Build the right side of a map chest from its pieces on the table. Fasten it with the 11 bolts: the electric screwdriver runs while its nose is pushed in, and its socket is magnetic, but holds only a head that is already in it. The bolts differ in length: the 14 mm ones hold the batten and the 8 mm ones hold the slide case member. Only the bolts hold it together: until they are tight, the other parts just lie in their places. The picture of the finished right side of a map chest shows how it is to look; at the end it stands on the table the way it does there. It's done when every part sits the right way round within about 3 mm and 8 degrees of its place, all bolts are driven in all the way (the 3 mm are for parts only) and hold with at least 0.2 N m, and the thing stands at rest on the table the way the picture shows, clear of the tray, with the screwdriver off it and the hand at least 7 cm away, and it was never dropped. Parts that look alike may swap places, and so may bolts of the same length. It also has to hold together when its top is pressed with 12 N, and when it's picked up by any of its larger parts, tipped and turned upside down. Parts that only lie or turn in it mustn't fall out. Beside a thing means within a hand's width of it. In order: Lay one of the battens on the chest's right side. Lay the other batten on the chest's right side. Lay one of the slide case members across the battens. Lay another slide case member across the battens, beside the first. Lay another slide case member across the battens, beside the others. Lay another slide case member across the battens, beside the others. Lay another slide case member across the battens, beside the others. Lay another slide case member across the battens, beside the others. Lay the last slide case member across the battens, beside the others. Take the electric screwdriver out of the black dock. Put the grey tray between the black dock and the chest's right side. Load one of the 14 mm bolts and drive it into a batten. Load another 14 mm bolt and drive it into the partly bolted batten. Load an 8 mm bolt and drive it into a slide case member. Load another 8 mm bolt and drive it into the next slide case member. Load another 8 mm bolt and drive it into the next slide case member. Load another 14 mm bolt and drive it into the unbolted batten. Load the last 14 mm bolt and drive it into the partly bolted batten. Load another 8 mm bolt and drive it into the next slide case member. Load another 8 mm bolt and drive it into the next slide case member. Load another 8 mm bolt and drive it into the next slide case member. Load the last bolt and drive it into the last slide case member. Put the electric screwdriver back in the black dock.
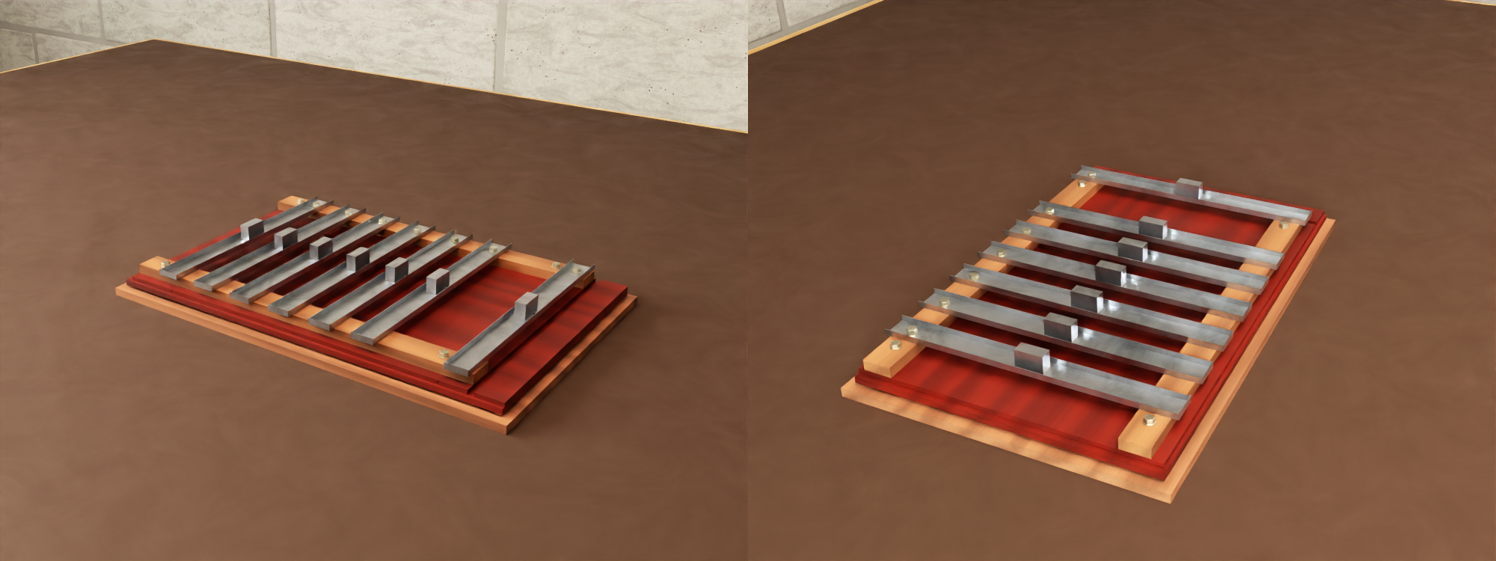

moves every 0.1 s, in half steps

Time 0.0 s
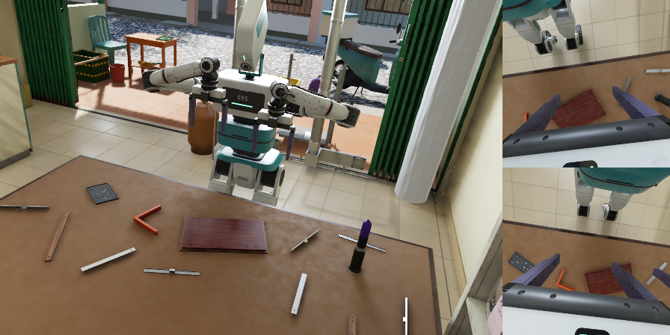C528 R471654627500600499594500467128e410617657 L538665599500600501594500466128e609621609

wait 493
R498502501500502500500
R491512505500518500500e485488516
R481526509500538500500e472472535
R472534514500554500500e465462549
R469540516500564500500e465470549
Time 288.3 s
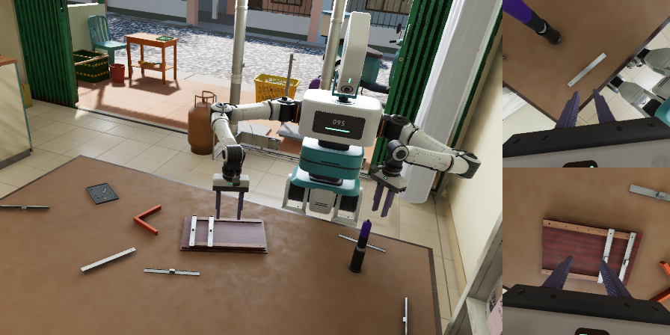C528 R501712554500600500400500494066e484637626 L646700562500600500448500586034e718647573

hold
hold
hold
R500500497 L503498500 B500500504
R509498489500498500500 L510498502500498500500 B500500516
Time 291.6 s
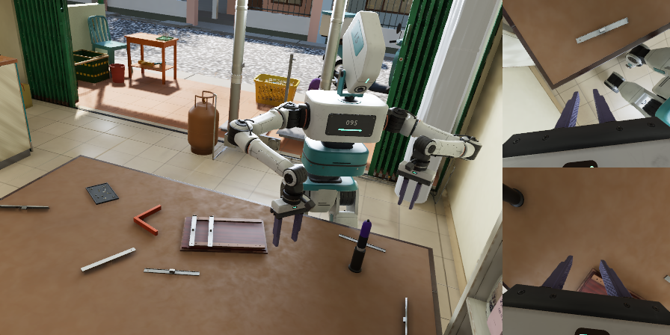C528 R555713525500600500412500452066e505637582 L678700579500600500422500563034e742646614

R595510542500480500500
R599508541500478500500
R599508538500478500500
R598508540500478500500e549500468
R596510541502478499500
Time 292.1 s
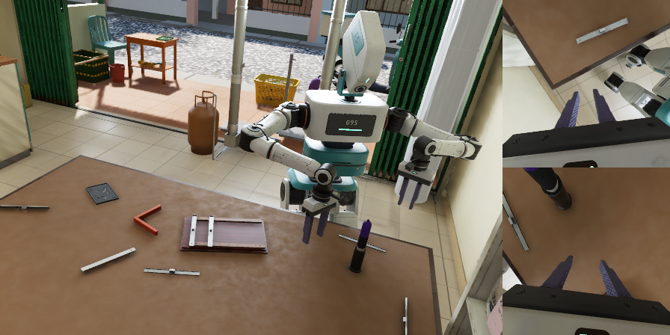C528 R582715536499600500424499435066e516638574 L678700578500600500422500563034e742646614

R598510540502478499500
R599512541500478500500
R601510540500478500500
R601510540500478500500
R599510538499478498500
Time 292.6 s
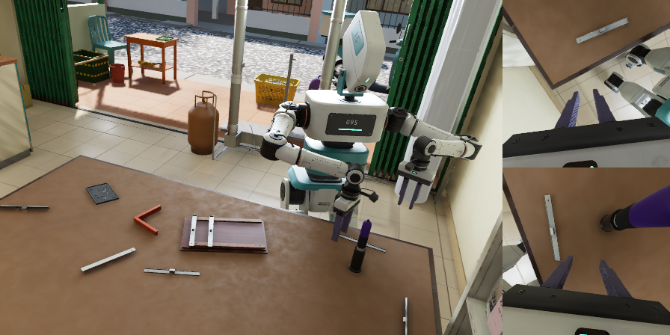C528 R610718547499600500439499421066e536640566 L678700579500600500422500563034e742646614

R597510538500480497500e581504483
R595510539502480499500 Le500502500
R587508536500480500500e578506496
R572506531499484498500
R550510521499490498500
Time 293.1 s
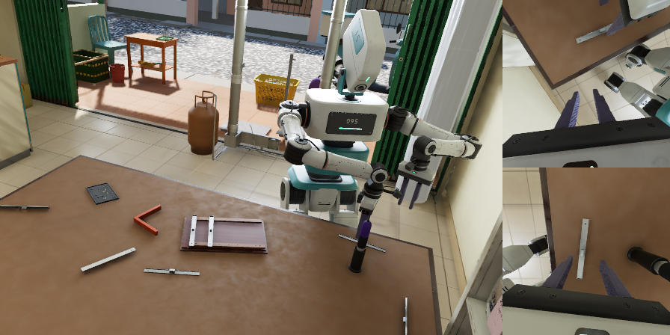C528 R632721557499600500454499411066e558642564 L678700579500600500422500563034e742646614

R525504507
hold
hold
hold
hold
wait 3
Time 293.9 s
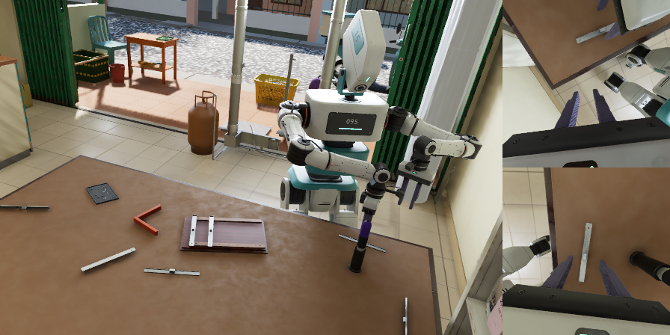C528 R634721557500600499454499411066e560642564 L678700579500600500422500563034e742646614

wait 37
R500500500500498500492
R501508502
R503520503
R503530503502500499492
R504534502502498499500
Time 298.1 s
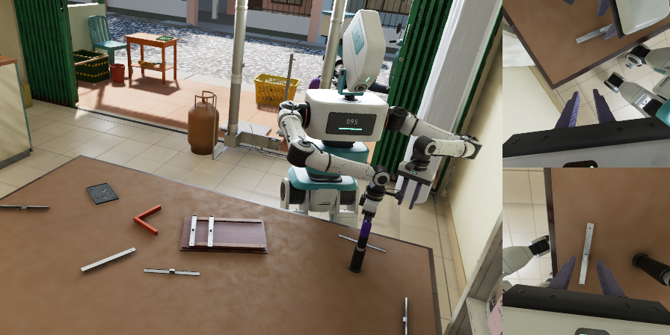C528 R635725558500600500455500411053e561644564 L678700579500600500422500563034e742646614

R503530500500498500492
R501524502
R500518500500500500492
R500516500
R500512500500500500492
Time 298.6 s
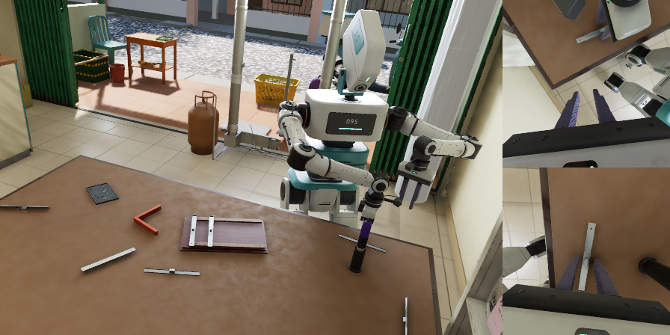C528 R635731558500600500456500410037e562648565 L678700579500600500422500563034e742646614

hold
R500500500499500498492
hold
R500500500500500500494
hold
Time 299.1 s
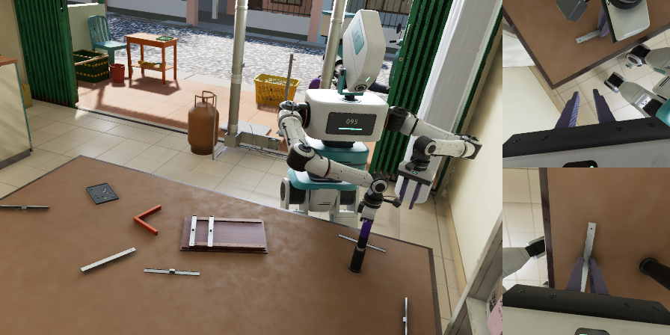C528 R635732558500600500456500410015e562648565 L678700579500600500422500563034e742646614

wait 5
R500500500500500500494
hold
R500500500500500500494
hold
R500500500500500500492
hold
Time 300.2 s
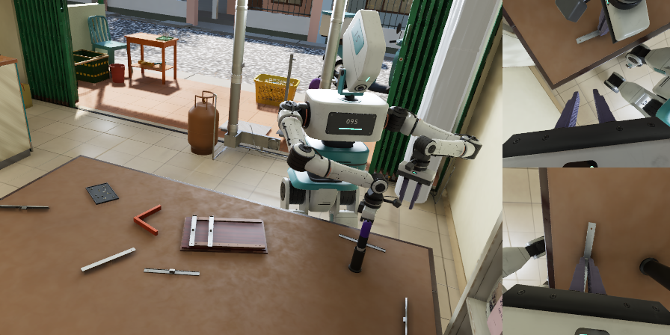C528 R635732558500600500456500410007e562648565 L678700579500600500422500563034e742646614

hold
R500500500500500500497
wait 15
R500488500
R500468500
R496450498500502500500
R489440499
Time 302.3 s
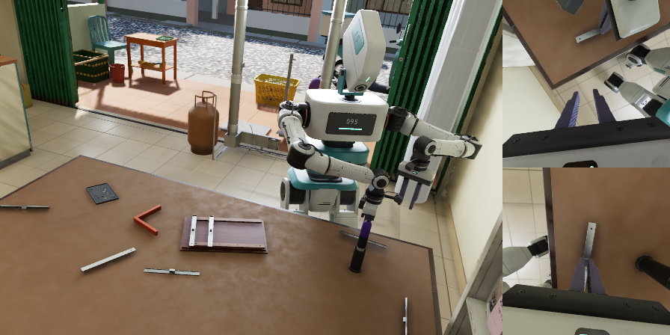C528 R635726558500600500456500410007e561645564 L678700579500600500422500563034e742646614

R463448497500508500500
R428470499500516500500
R402488497501522502500
R394496497503524500500
R395502498503524500500
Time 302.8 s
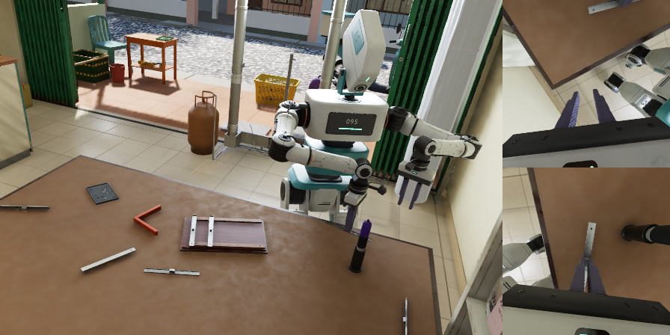C528 R615718557501600500442500418007e540640565 L678700578500600500422500563034e742646615

R395506498501522502500
R395504498501522502500
R392502498500524500500
R392502498500524500500e409490550
R392502498501524502500 Le499500498
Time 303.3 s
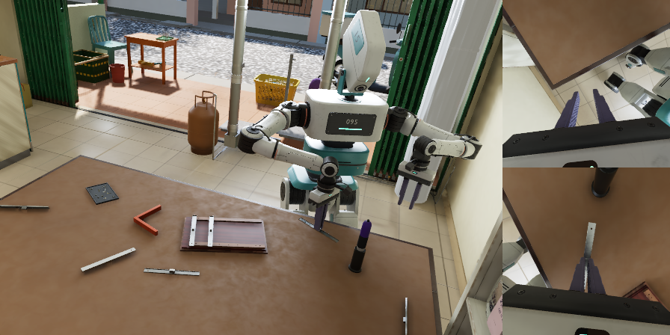C528 R586719557501600499426501433007e513639577 L678700579500600500422500563034e742646614

R394500497501524502500
R395500498501522502500
R394504500501522502500
R394502497500524503500
R393502495500524503500
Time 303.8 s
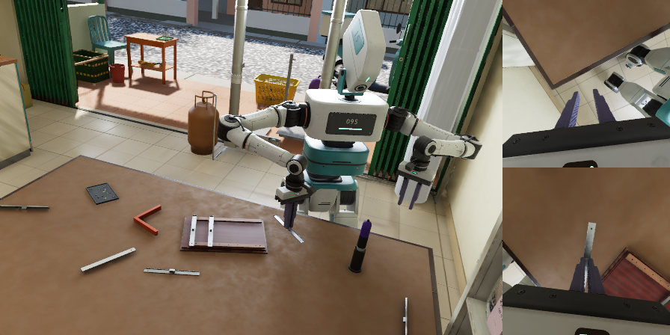C528 R556719556501600500413501452007e493637596 L678700579500600500422500563034e742646615

R393502495501524502500
R391504497500524500500
R392502498500522500500
R392500498501522502500
R392502498501524502500
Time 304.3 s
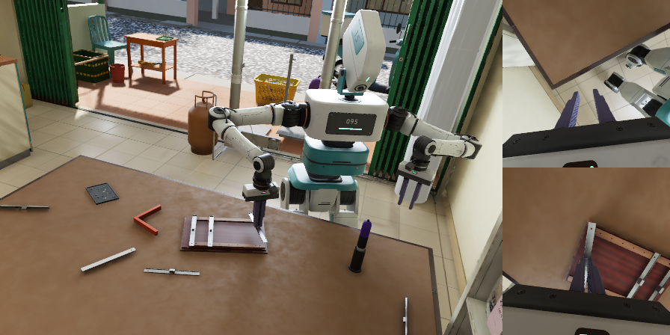C528 R527720556501600500404501472007e483637615 L678700579500600500422500563034e742646615

R394504497498524501500
R398502496498522501500
R410502496501520502500
R425500496501516502500
R449500496500510503500
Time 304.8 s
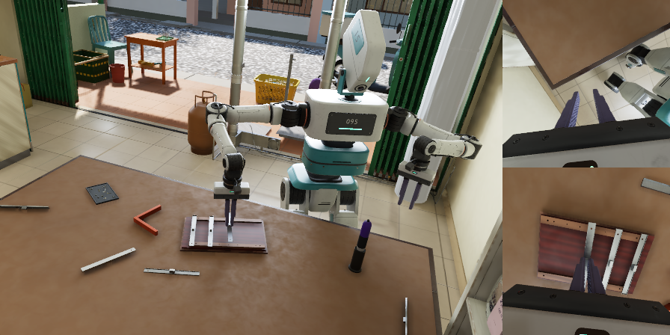C528 R501720555501600500400501491007e480636625 L678700578500600500422500563034e742646615

R479500500498504501500
hold
hold
hold
hold
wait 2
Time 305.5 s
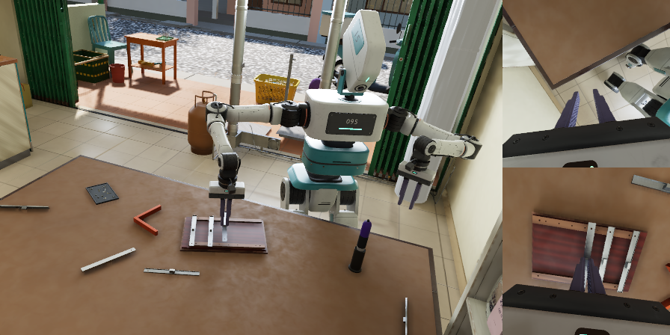C528 R498720555500600500400500493007e480636626 L678700579500600500422500563034e742646614

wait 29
R497502500
R487510498502502499500
R480518499503502500500
R482524497
R487524498
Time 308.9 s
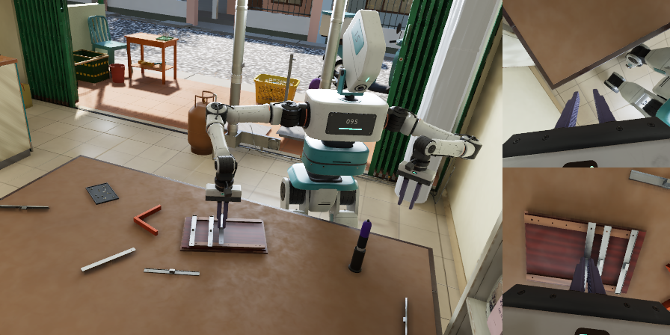C528 R495724554501600501400501494007e480637625 L678700578500600500422500563034e742646614

R493518501
R498512501
hold
hold
R500502500
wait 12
R500500500
R500498500
R498496501
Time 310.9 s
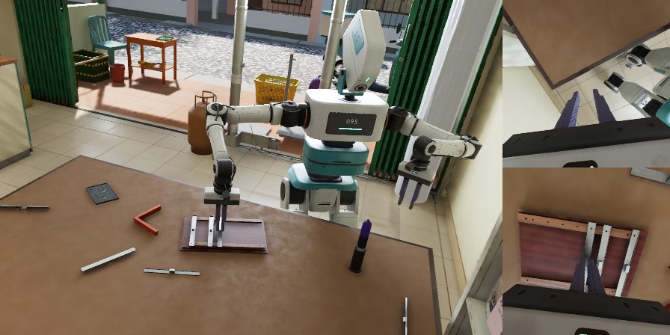C528 R494727554500600501400500494007e480637624 L678700578500600500422500563034e742646614

hold
R498500501
R500504500
R500506500
hold
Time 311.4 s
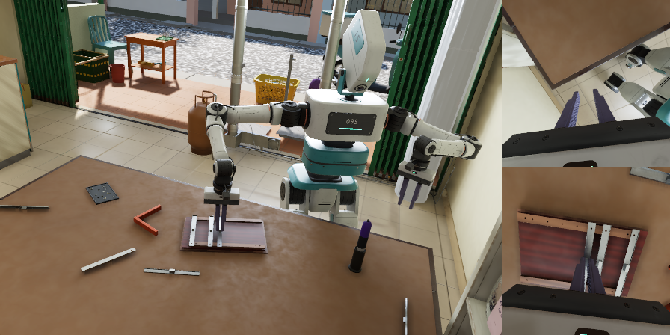C528 R494727555500600501400500494007e480637624 L678700579500600500422500563034e742646614

hold
hold
hold
hold
hold
hold
hold
hold
hold
hold
hold
hold
hold
hold
R500502500500500500508
R500500500
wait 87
R500498500
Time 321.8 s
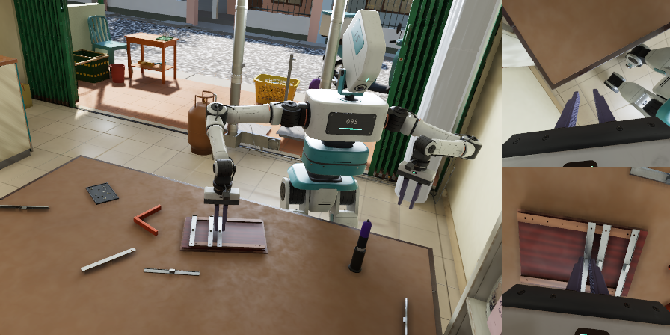C528 R494727555500600501400500494015e480637624 L678700579500600500422500563034e742646614

R497490500
R497480500
R500460500
R506440500500500500508
R524426503
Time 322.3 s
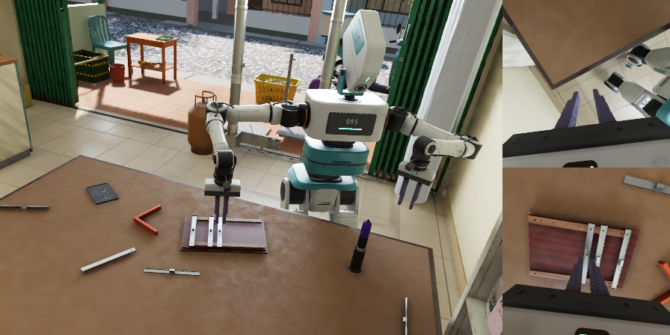C528 R494716555500600501400500494016e480636627 L678700578500600500422500563034e742646614

R541424507502500499518
R553424507
R558426505500500500510
R561426506
R562424507503500500510
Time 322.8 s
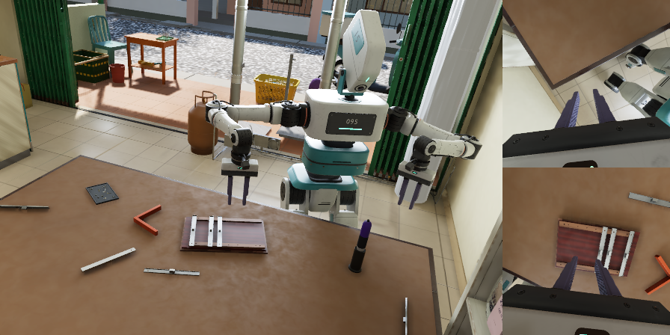C528 R508697556500600500400500494043e480634626 L678700579500600500422500563034e742646614

R562424507
R563426506502500499508e510482465
R561428506
R556434504502500499505
R545448503
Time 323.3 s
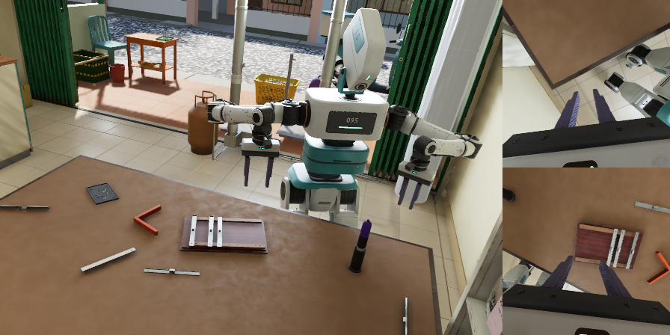C528 R526675558500600501400500494066e483631616 L678700579500600500422500563034e742645615

R532460504e510484478
R517478504500500500500
hold
hold
hold
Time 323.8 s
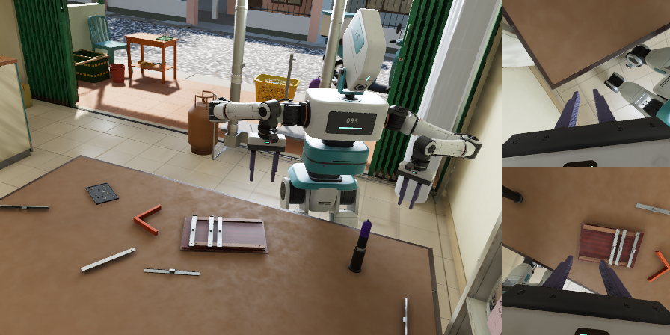C528 R529671558500600501400500494066e484629613 L678700578500600500422500563034e742645615

hold
hold
R502500499 B500500503
R508500493500498500500 L505500503500498500500 B500500510
R517500486500494500500 L514500509500496500500 B500500520
R524500482500492500500 L519500515500494500500 B500500529
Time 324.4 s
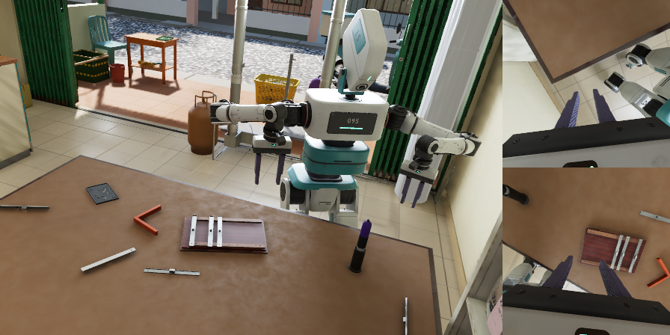C528 R536671553501600501401501487066e486628607 L683700583500600500418500558034e744645620

R528500481500492500500 L520500517500492500500 B500500537
R528500481500494500500 L519500518500492500500 B500500544
R527500482500494500500 L517500520500492500500 B500500551
R527500485500494500500 L516500518500494500500 B500500558
R526500488498494501500 L514500517500494500500 B500500564
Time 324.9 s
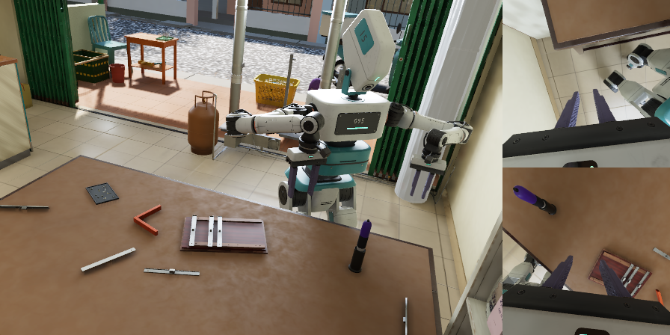C528 R566671536500600502407501463066e503627578 L700700603500600500406500535034e752644652

R526500491498494501500 L513500518500494500500 B500500569
R523500493500494500500 L510500518500494500500 B500500573
R520500496 L507500515 B500500577
R516500497499496498500 L505500512501496502500 B500500579
R514500498e506492498 L502500509 B500500580
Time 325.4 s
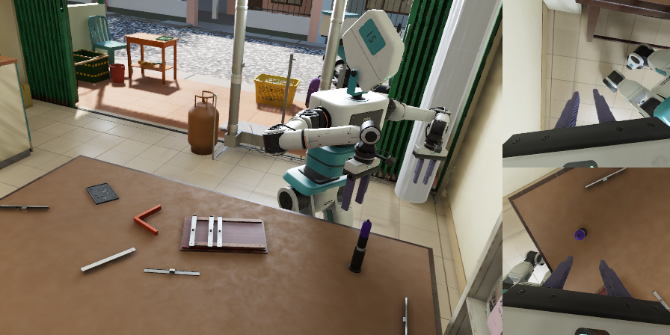C528 R609672527500600501425500434066e536626547 L714700634500600500400500502034e748642697

R510498499 L502500506 B500500581
R503498500500498500500 B500500580
L500500500 B500500578
R496500498500502500500 L497500497 B500500576
R493500498 L499500496 B500500573
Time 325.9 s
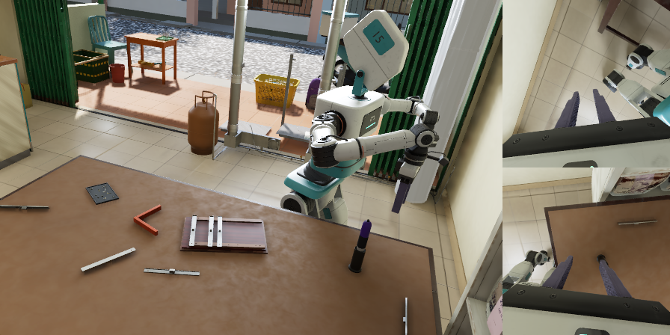C528 R649671531499600501448501415066e574625529 L717700665500600500404500472034e730642736

R487500498499502498500 L501500492502502499500 B500500568
R483500496499504498500 L502500487502504499500 B500500562
R481500493 L503500485500504500500 B500500556
R479500491500504500500 L503500482500504500500 B500500550
R478500490500506500500 L503500482500506500500 B500500543
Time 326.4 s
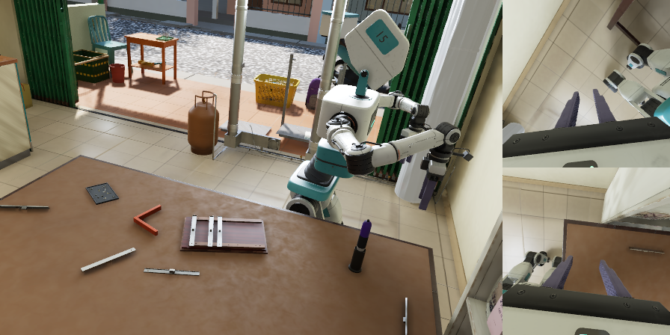C528 R672671540499600501464500407066e601626523 L715700684500600500411500455034e712644756

R474500488500506500500 L503500479500508500500 B500500535
R470500487500506500500 L506500476500506500500 B500500526
R468500485500508500500 L506500473500506500500 B500500517
R470500484500508500500 L506500473500508500500 B500500509
R470500484500508500500 L506500473500508500500
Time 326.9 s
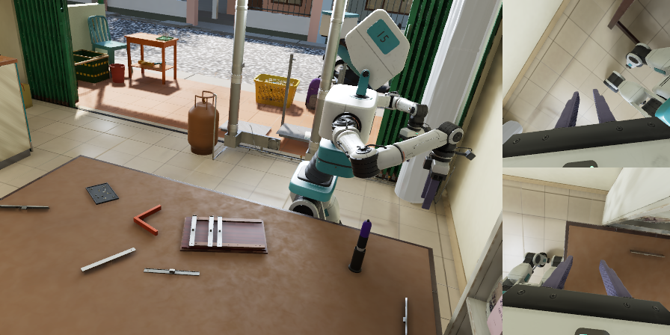C528 R673671540500600500465500406066e605628522 L715700684500600500411500454034e708645759

R473500487501506502500 L506500476500506500500
R481500490501504502500 L505500485500504500500
R490500495500502500500 L502500493
L500500497
hold
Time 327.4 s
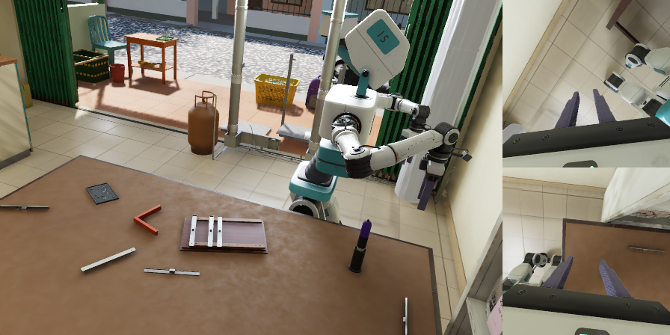C528 R669671538499600501462500407066e600629522 L715700681500600500410500457034e711646755

R500500500
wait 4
B506500500
B520500500
B536500499
B546500499
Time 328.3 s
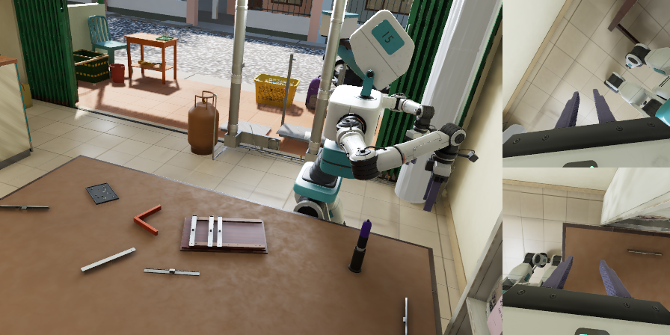C528 R676671536500600501462500407066e608629519 L723700679500600500410500457034e718646752

L503502497 B549500500
B544500500
B532500499
B515500499
R490498498 L496498498 B502500492
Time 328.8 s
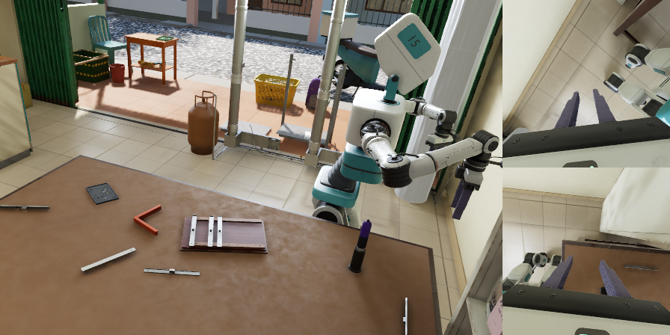C528 R696672529499600501462500407066e626629512 L743700671499600500410499457034e738646745

R476498494499504498500 L499498487499504498500 B497500476
R459500483500510500500 L505498466500510500500 B498500459
R449500478500512500500 L506500455500512500500 B500500450
R458500486500510500500 L502500466502510499500 B501500452
R486500499500504500500 L499500490500504500500 B501500465
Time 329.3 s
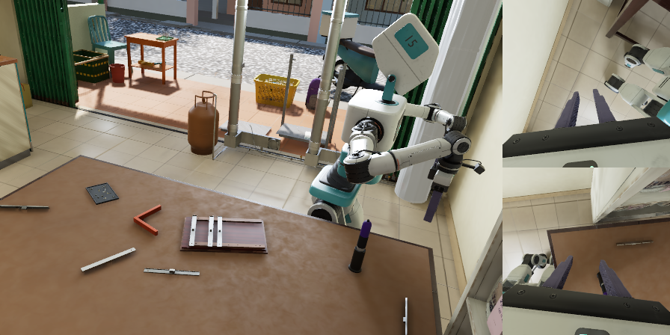C528 R667671520500600501443500418066e597631519 L743700649500600501402500478034e753647722

R522500507500494500500 L502500517500496500500 B500500484
R549500511501488502500 L504500539499490498500
R552500514501490502500 L501500541497488500500
R535500510500494500500 L498500528498492501500
R515500503499496498500 L498500513501496502500
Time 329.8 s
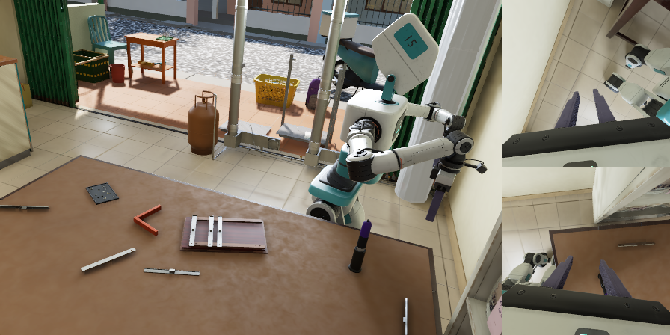C528 R672671522499600501446501416066e602629517 L744700654500600500403500474034e752646727

hold
R503500500 L501500502
R503500500500500500500
R500500500
hold
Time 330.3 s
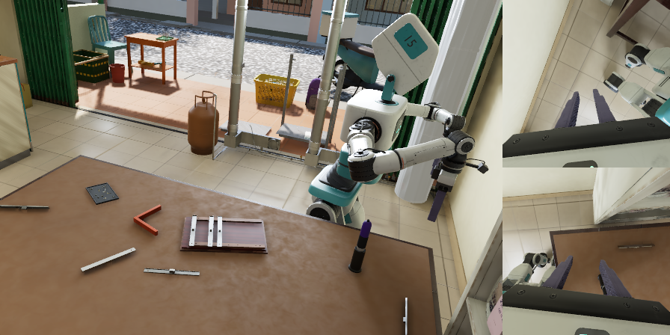C528 R673671522500600501447501415066e602629517 L744700654499600500404500473034e752646727

R500500500
hold
hold
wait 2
R489510491500508500500
R469528474500522500500
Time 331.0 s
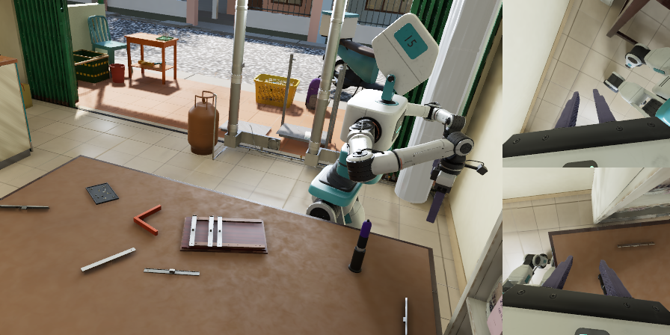C528 R671673520500600501443500418066e601629517 L744700654499600500404500473034e752646727

R450546458500534500500
R438558447500544500500
R435564440500548500500
R438564437498550501500
R444562435498550501500
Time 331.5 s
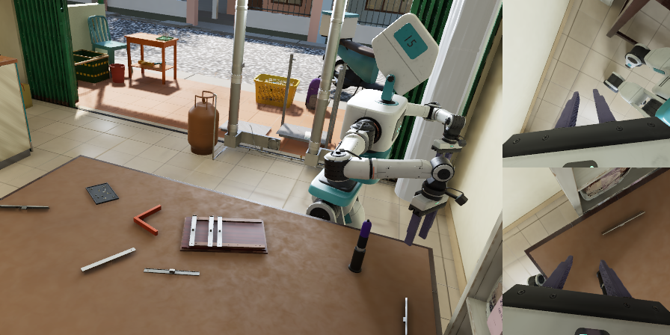C528 R655689505500600501414500450066e585634524 L744700654499600500404500473034e752646727

R450562430498552501500
R462564422497552500500
R476564418497552500500
R486562414498550501500
R494560410498550501500
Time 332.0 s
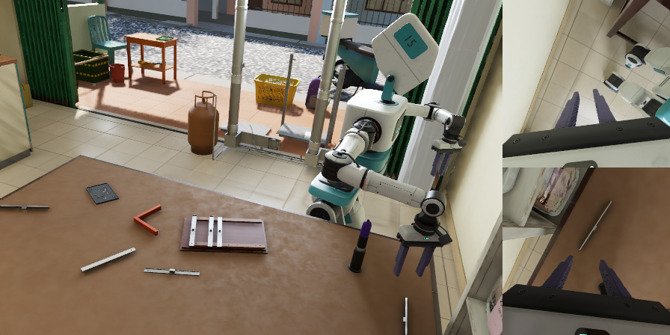C528 R647707482499600501400499497066e584634524 L744700654499600500404500473034e752646727

R499558411497548500500
R505556411497546500500
R508550424497540500500
R508540442497530500500
R507524465496520498500
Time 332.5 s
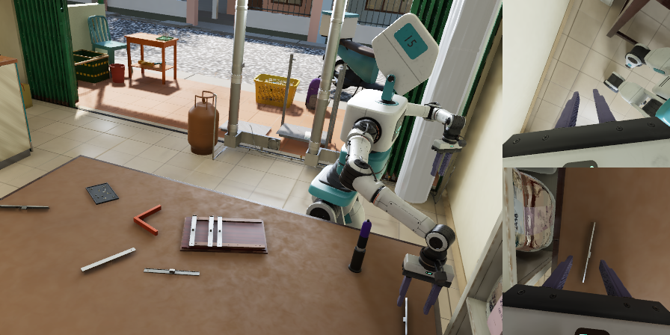C528 R647720462500600501406499533066e598637518 L744700654499600500404500473034e752646727

R504508486
hold
hold
R503500500500500500500
hold
